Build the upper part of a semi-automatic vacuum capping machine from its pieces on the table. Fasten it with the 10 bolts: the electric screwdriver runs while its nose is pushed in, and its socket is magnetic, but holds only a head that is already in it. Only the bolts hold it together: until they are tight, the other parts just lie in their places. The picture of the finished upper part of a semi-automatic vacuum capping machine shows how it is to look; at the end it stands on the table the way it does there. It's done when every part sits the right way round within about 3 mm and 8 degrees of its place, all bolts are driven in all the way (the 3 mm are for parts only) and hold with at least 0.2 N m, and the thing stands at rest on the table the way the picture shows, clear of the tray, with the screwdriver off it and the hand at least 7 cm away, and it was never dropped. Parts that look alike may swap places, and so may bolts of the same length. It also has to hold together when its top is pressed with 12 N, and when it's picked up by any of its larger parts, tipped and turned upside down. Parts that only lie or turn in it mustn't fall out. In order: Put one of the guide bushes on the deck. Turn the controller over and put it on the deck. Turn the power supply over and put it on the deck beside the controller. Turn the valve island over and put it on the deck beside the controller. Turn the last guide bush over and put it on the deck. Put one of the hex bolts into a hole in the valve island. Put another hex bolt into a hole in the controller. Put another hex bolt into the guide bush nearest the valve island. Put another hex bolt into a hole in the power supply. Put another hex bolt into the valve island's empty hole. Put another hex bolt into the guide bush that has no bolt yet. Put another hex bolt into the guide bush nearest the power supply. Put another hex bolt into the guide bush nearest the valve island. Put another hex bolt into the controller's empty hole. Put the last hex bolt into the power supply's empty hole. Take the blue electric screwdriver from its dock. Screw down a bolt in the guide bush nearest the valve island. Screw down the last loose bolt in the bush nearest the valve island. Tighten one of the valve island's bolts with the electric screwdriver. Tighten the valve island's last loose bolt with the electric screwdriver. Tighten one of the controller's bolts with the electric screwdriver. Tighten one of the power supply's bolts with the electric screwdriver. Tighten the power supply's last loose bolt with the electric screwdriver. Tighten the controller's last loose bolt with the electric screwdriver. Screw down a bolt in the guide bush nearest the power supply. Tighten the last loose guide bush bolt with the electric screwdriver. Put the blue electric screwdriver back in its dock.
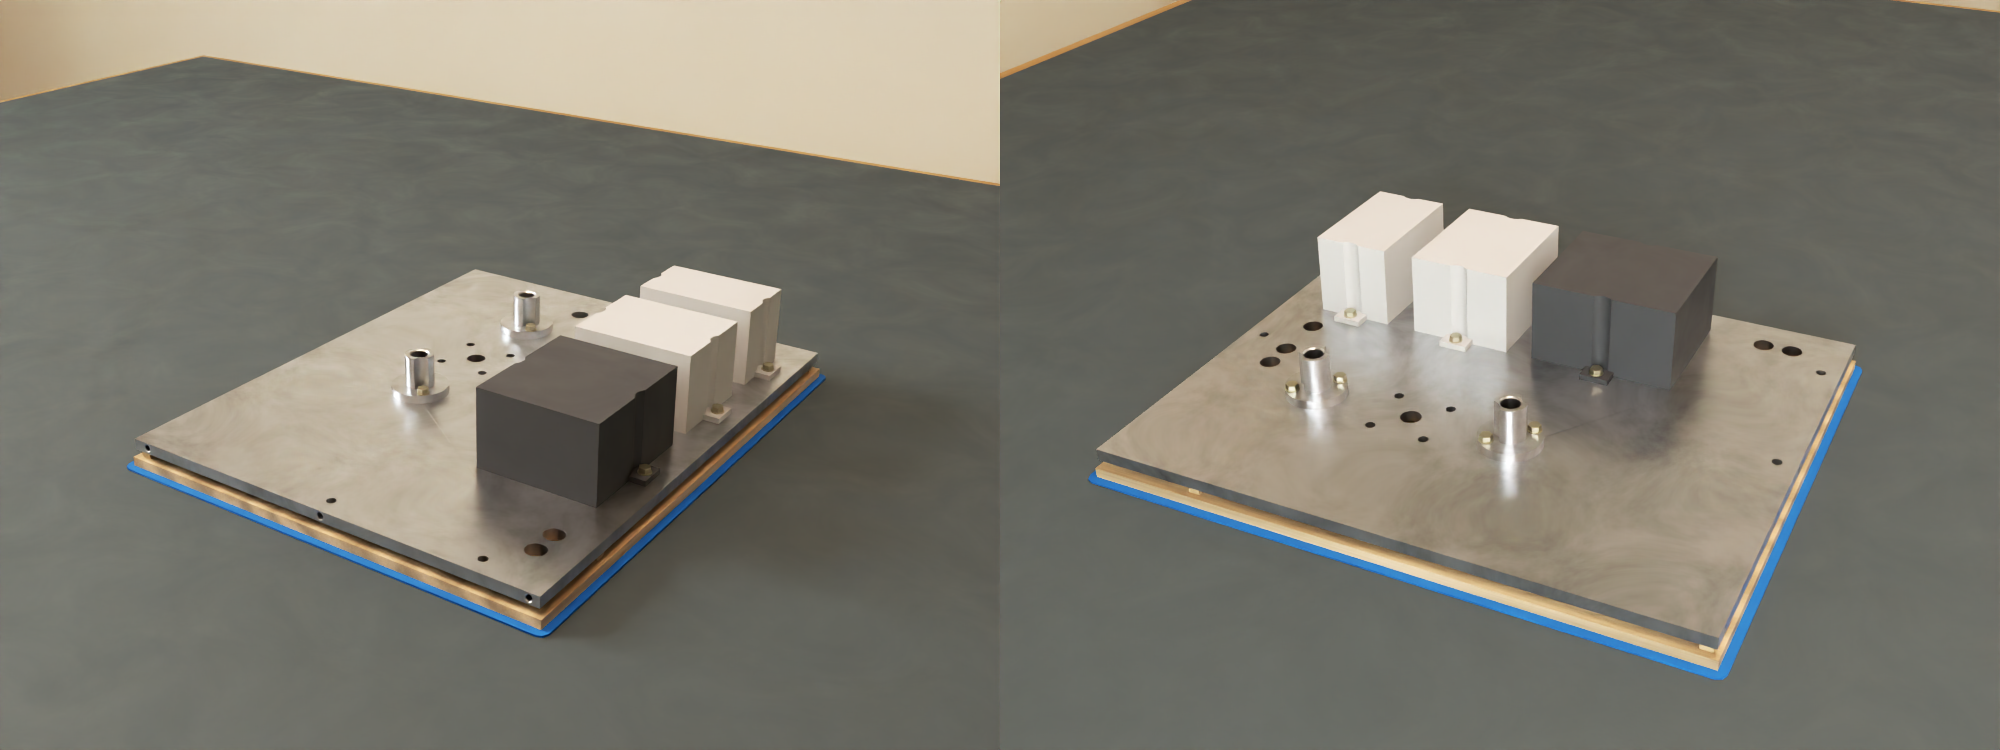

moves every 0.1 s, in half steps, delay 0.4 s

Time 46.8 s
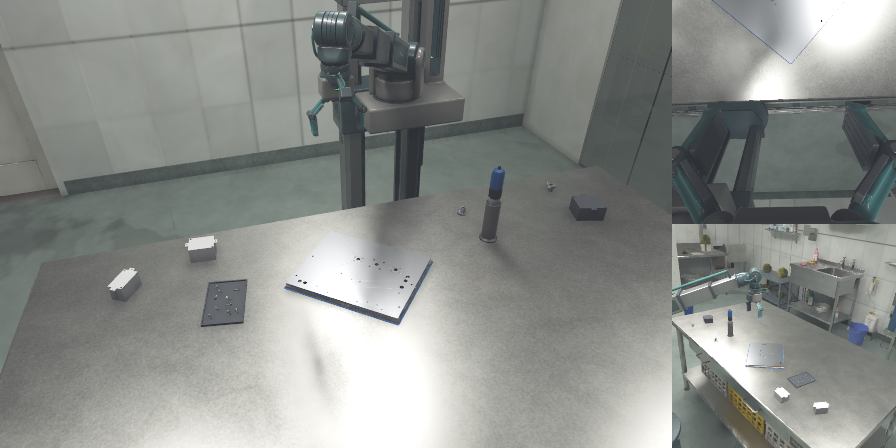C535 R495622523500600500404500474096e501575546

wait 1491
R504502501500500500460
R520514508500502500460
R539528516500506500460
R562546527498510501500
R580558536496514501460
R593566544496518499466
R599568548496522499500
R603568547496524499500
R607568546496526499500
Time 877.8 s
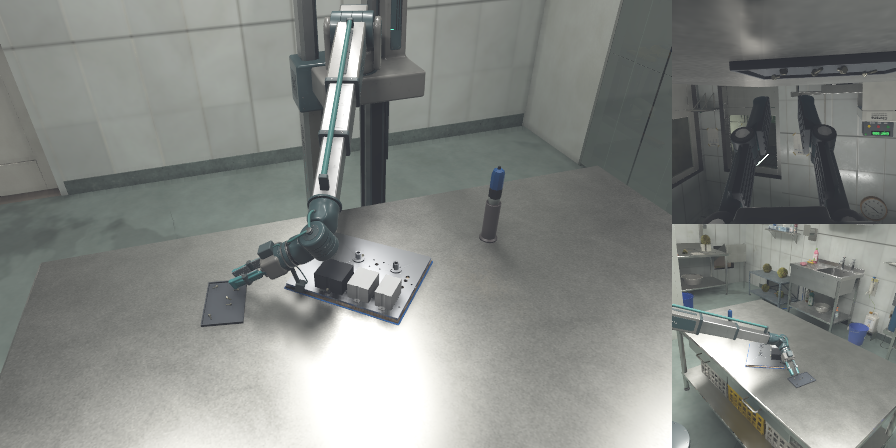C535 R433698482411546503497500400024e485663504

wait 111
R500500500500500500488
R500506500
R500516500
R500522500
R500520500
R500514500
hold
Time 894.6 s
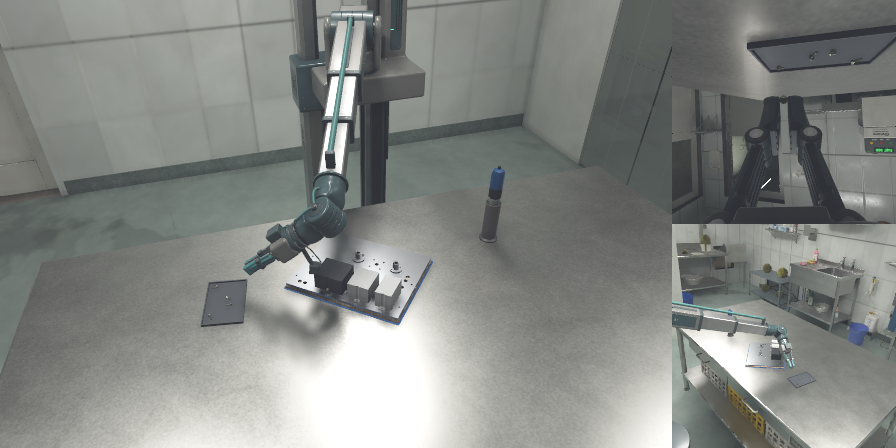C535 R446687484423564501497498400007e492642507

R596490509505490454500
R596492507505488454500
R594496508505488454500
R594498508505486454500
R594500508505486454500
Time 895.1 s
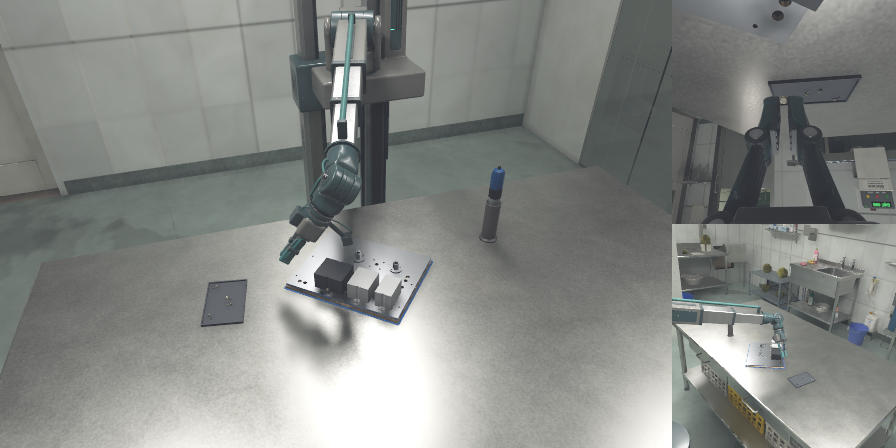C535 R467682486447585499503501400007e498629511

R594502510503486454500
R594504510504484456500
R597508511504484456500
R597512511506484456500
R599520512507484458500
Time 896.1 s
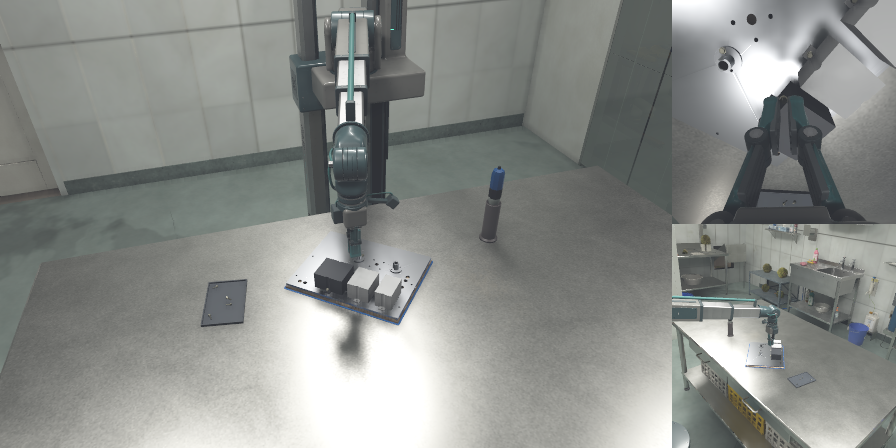C535 R507683490507600502525500403007e503624513

R527542505
R520534504
R511522502
R504510501499500498500
hold
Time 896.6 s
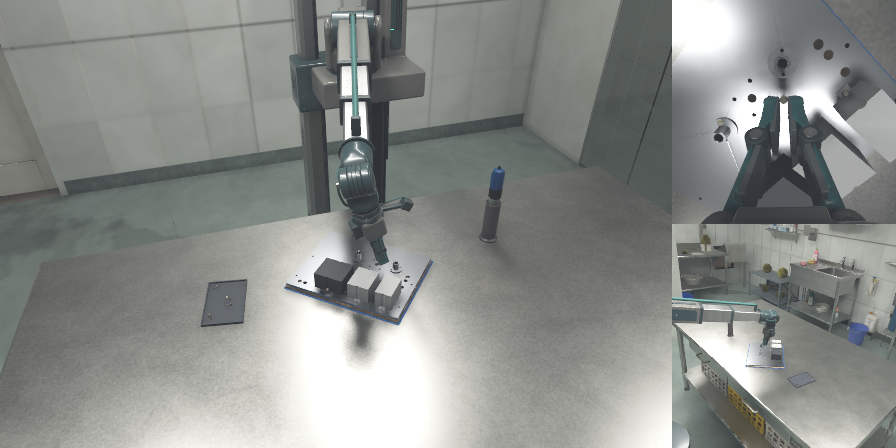C535 R520692492526596508532500405007e505634511

R500500500
hold
hold
hold
hold
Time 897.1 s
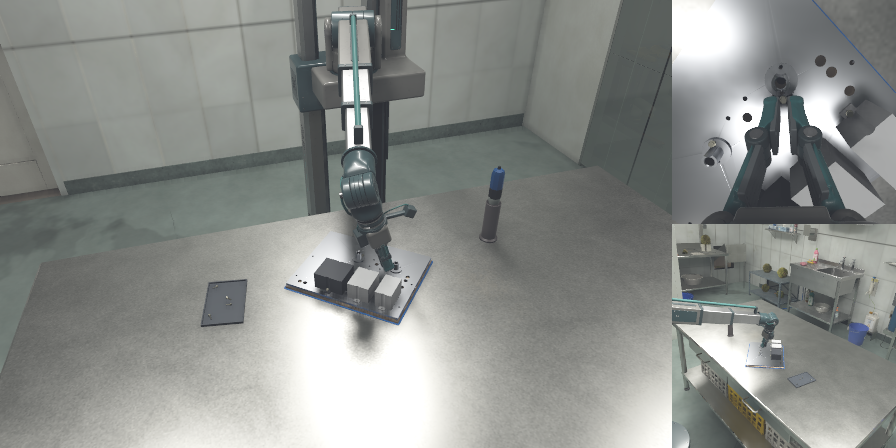C535 R522695492527596508532499405007e506636511

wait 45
R501504502503498501500
R503506501505496502500
R503508501
hold
hold
hold
hold
hold
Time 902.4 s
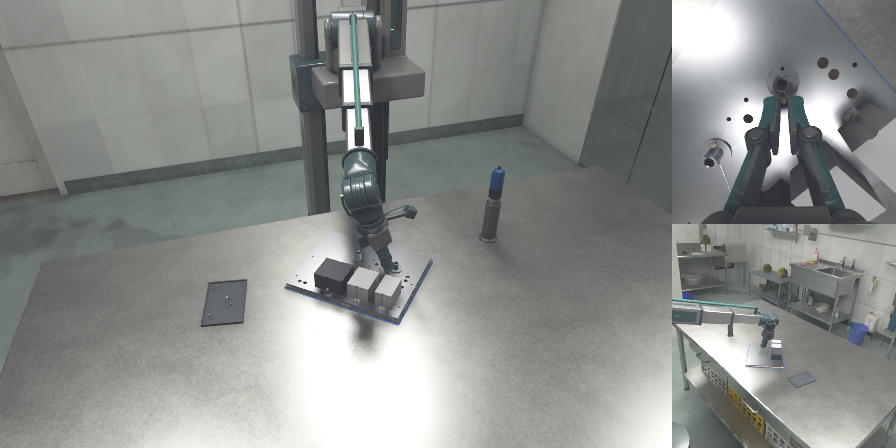C535 R522696492526596511533502406007e507637510

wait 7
R501500502499502498500
hold
hold
hold
hold
hold
hold
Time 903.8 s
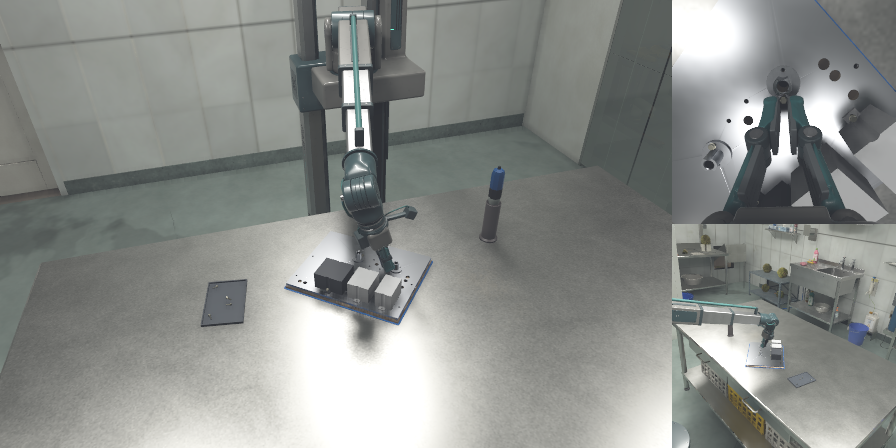C535 R522696493527596511533501406007e507637511

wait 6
R500504500
R500510500
R500514500
hold
R500506500
hold
hold
hold
hold
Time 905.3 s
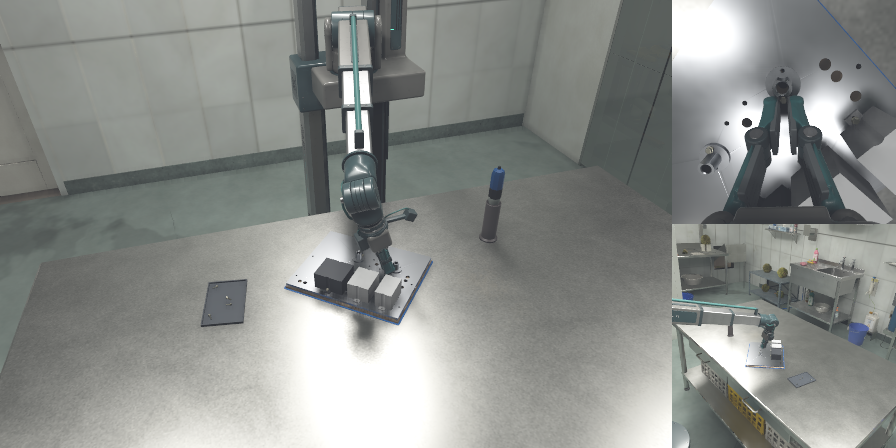C535 R522698493527596510533501406007e507639511

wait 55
R500500500500500500505
hold
hold
hold
R500498500500500500512
R495482498500502500500
R490462495500508500500
R481446494501520497500
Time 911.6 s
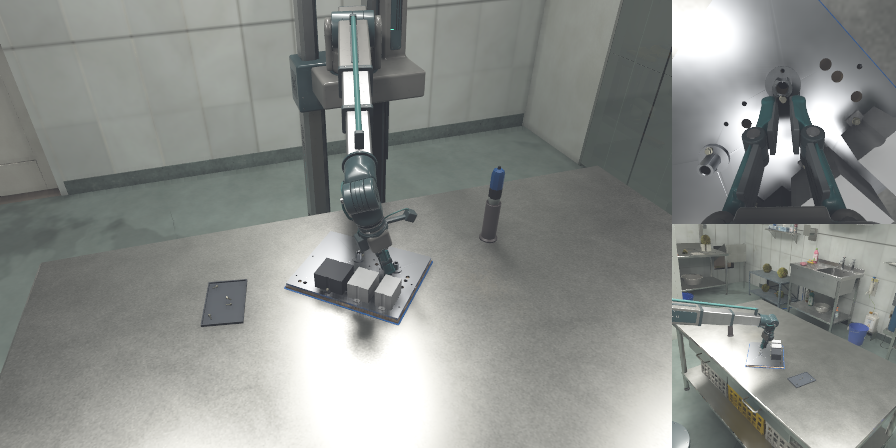C535 R522698493527596511533501406012e507639511

R475438494502532495500
R466442493504540494500
R459450493506544494500
R455458492508546493500
R453466493510548492500
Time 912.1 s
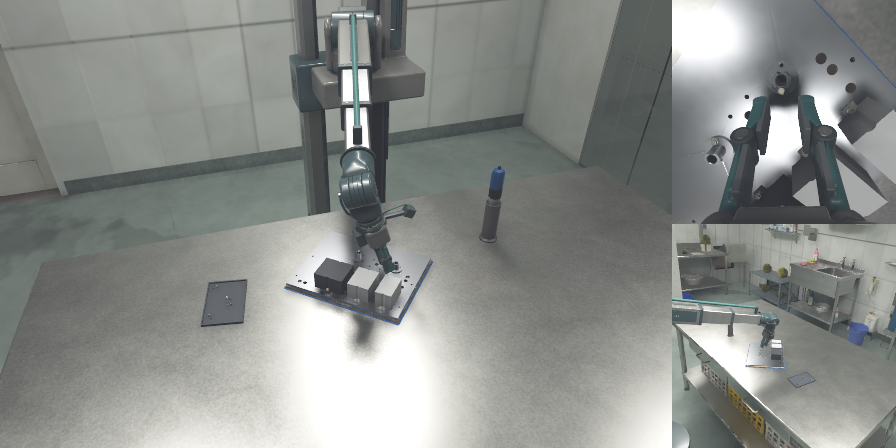C535 R520692492528596509527501404025e503633511

R453472493512548492500
R455476492512546492500
R454478490512546492500
R456482490512546492500
R454484490514546493500
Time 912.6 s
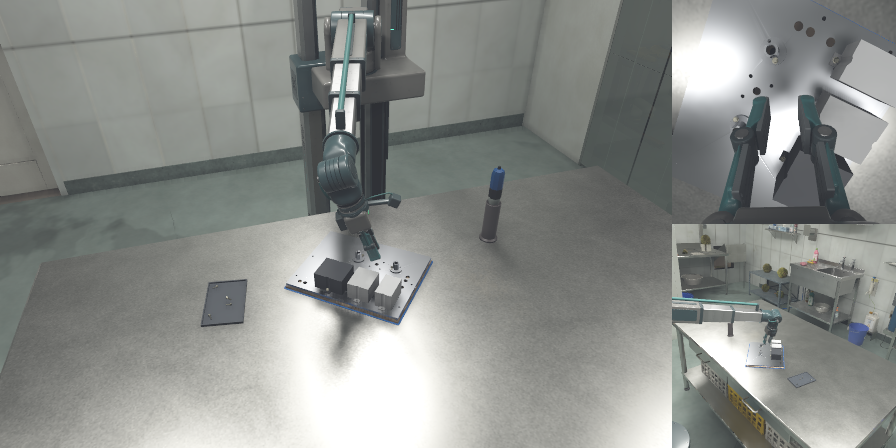C535 R512683490535594504495506400025e492626513

R454488490516544490500
R455490492516544490500
R456492494516544490500
R458492493516544490500
R458492493518544490500
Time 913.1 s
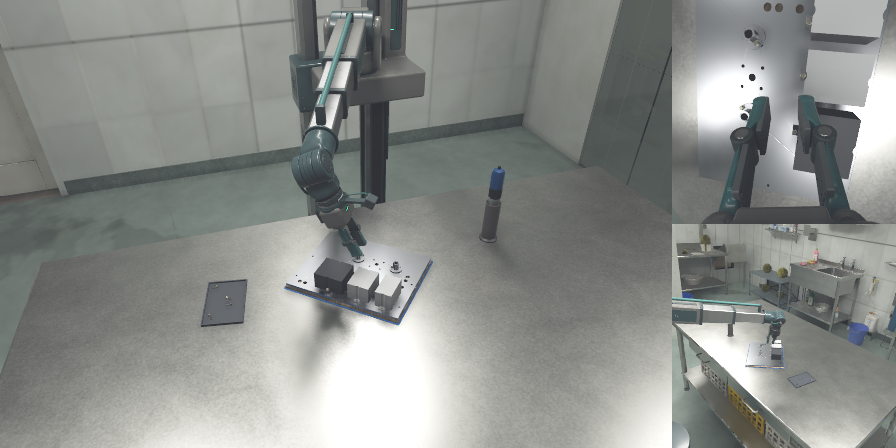C535 R502679488541591500463516408025e481624513

R458494493518544490500
R458494493520544489500
R458494493519542487500
R457494492519542487500
R457496492519542487500
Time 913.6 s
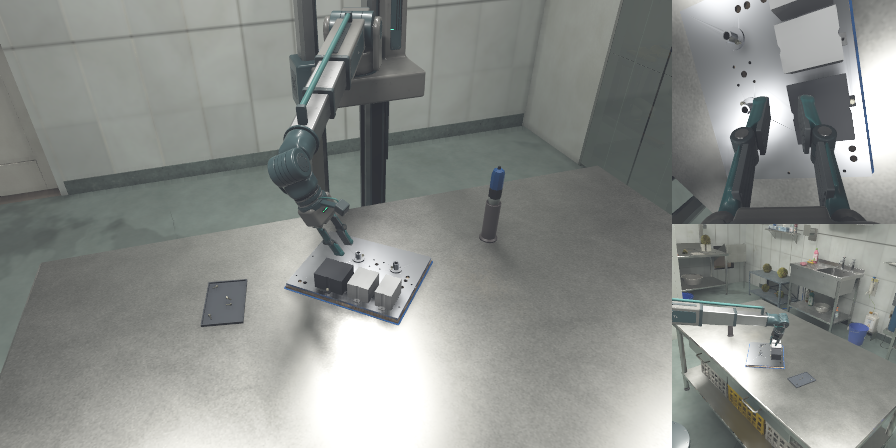C535 R493677487547588496439530427025e470624513

R459496493520542489500
R459496493521542488500
R461496492521542487500
R459498491521542487500
R459500491521540487500
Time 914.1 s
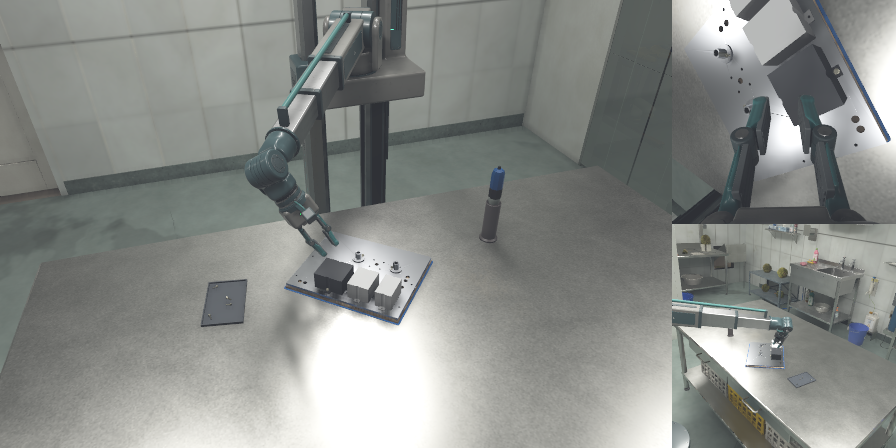C535 R484676485553585493423544453025e460625514

R458500493523540486500
R458500495522540484500
R458500495522540484500
R458500493522540484500
R459500493524540483500
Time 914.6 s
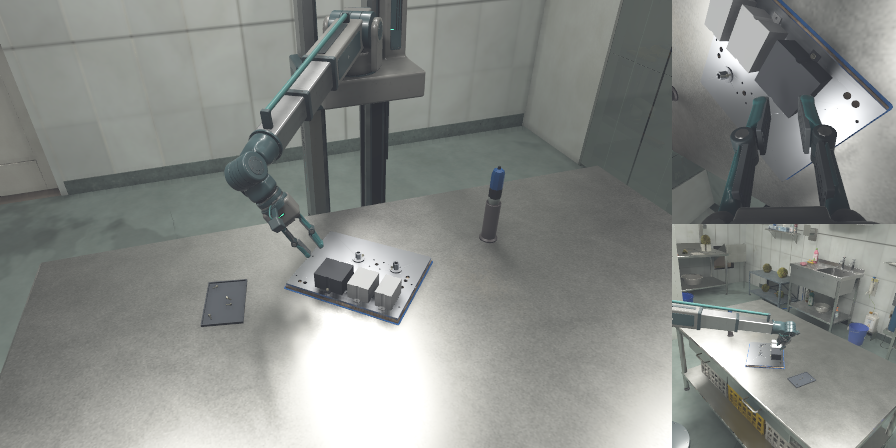C535 R476675484558581489419556485025e450627514

R459500493524538483500
R459500493524538483500
R458502493526538483500
R458504493526538483500
R458504495526536483500
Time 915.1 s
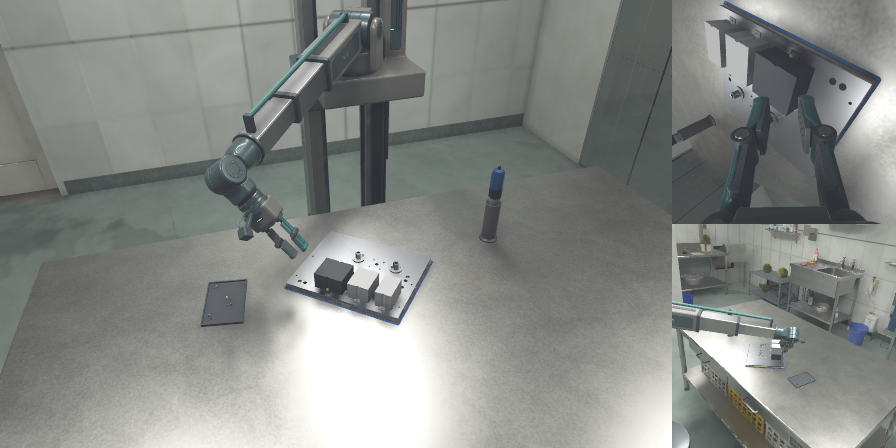C535 R467675482563576484426565518025e440629515

R458504493526536483500
R459504493525536481500
R458506493527536480500
R456506494527534480500
R456506494527534480500
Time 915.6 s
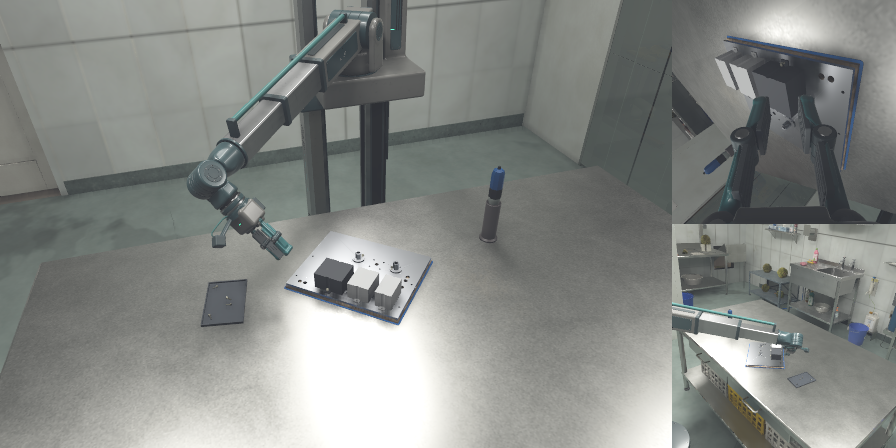C535 R458676481567571480443567548025e430632515

R453506493527534480500
R453508493527534480500
R453510493526534478500
R453512493528534478500
R453514493528532478500
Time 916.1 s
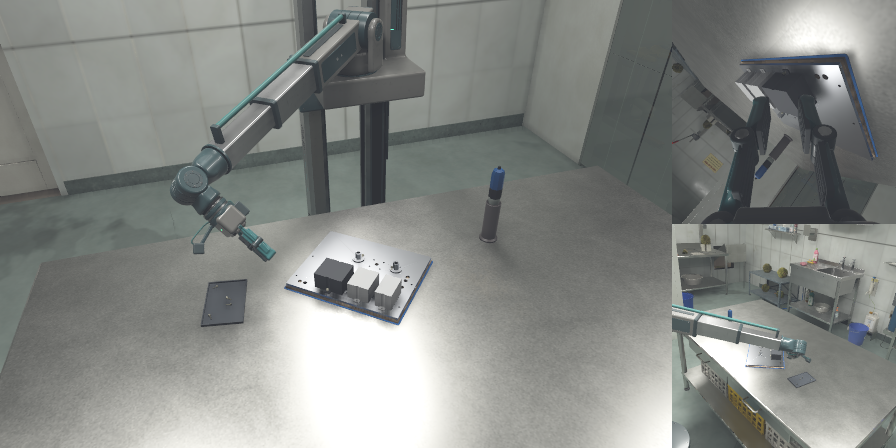C535 R449677480571566475468562572025e420636516

R453518493528532478500
R452520491528530478500
R452522491528530478500
R454526490530530477500
R455530492529530475500
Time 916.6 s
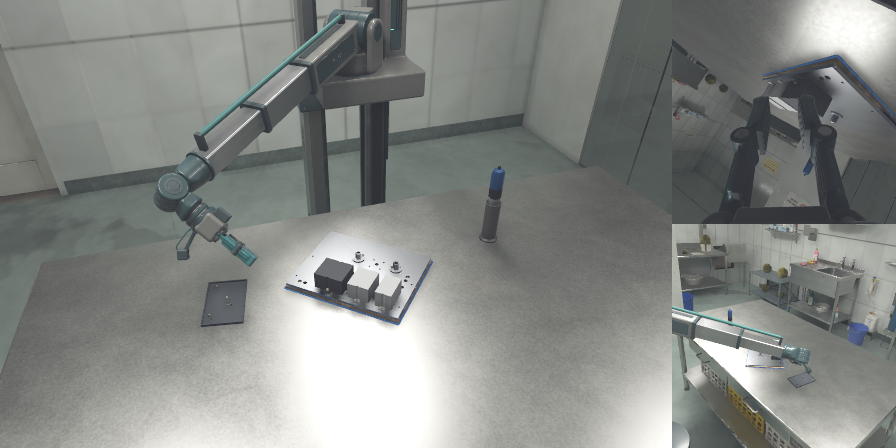C535 R439679478575560470496549587025e409641516

R455536492529528475500
R459540493529526475500
R464548493529524475500
R473550495528522478500
R482548496525518481500
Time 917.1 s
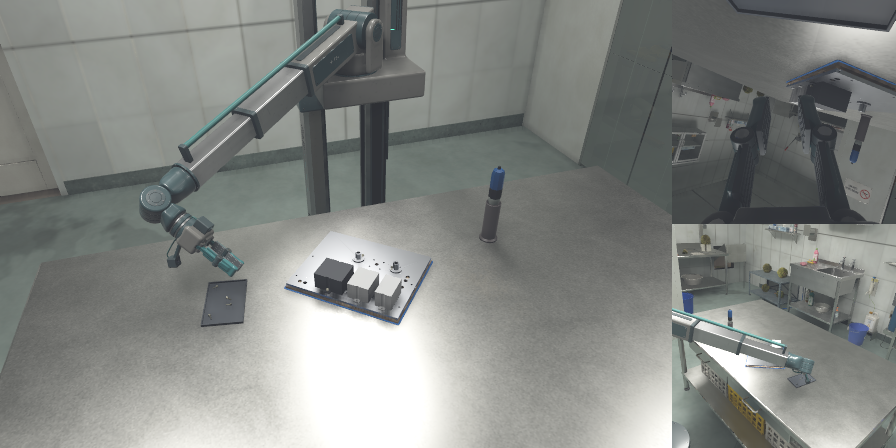C535 R429685477577553466522528593025e399650516

R492542496516512486500
R497540499510506492500
R500530500
hold
hold
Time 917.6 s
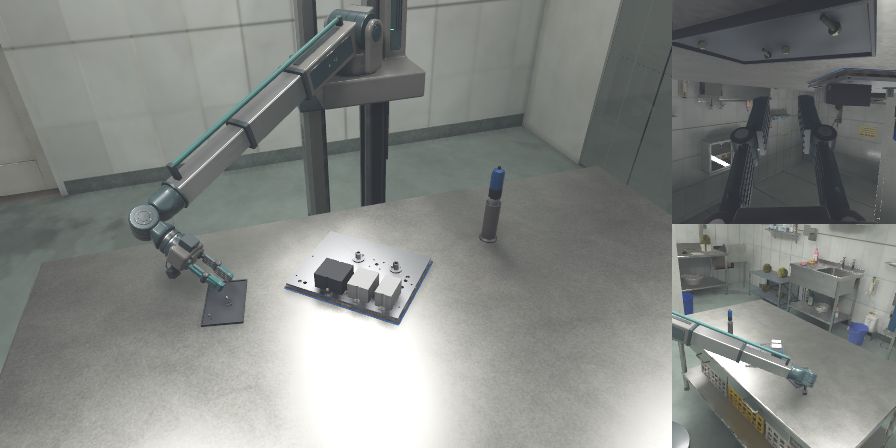C535 R423694476580548463540504592025e393661516

hold
hold
hold
hold
hold
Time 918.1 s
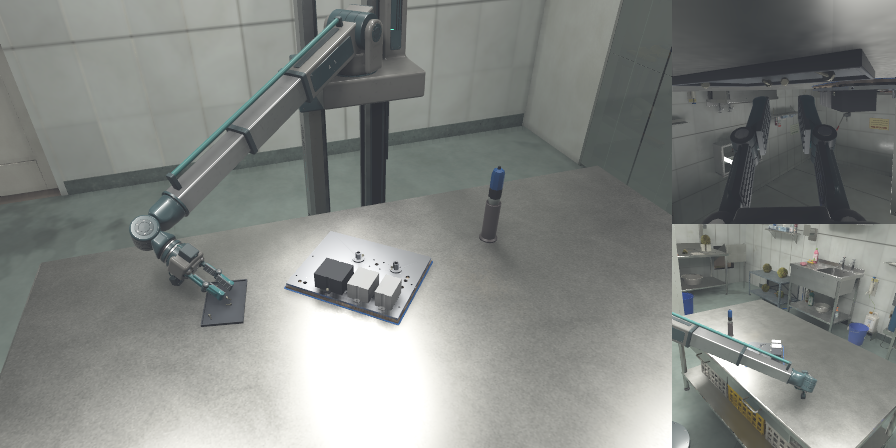C535 R423699476580547463541500591025e392665516

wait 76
R500502500500500500488
R501510502
R503520501500502500500
R503522503
R503518501
R501510502
R500506500
hold
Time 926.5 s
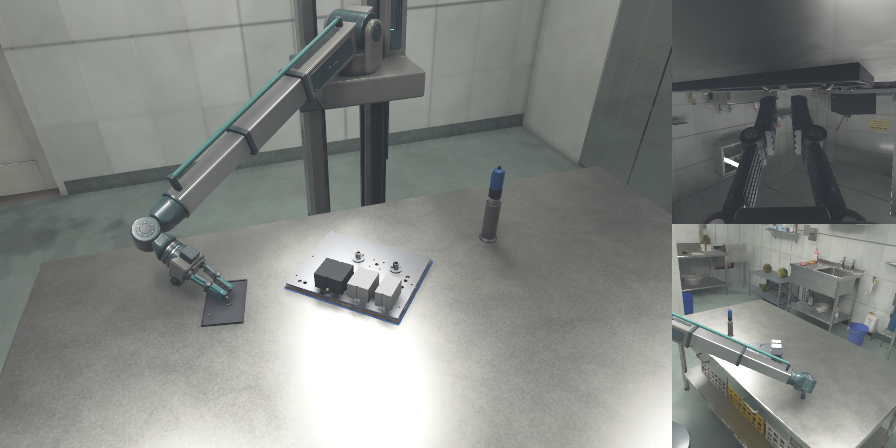C535 R423701476580547463542500591013e393667516

hold
hold
hold
hold
hold
hold
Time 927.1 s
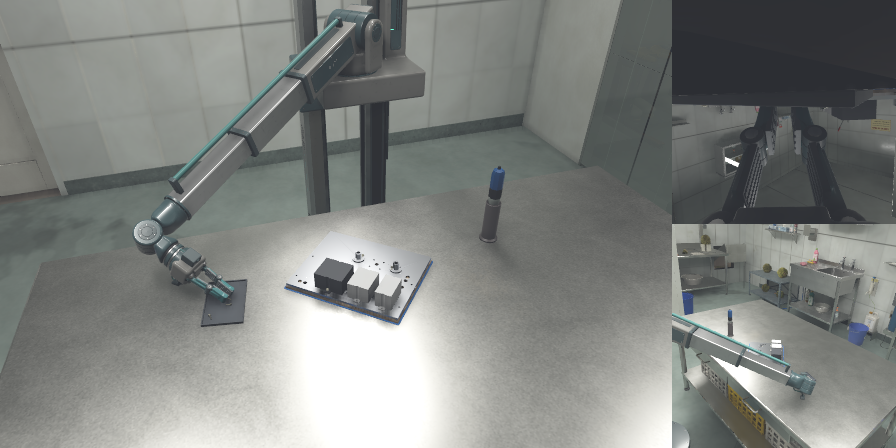C535 R423703476580547463542500591013e393668516

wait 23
R500500500500500500495
hold
hold
R500500500500500500497
R500492500
R501472502499500503500
R512450504501498508500
R535434509503494516500
R564430514506490523500
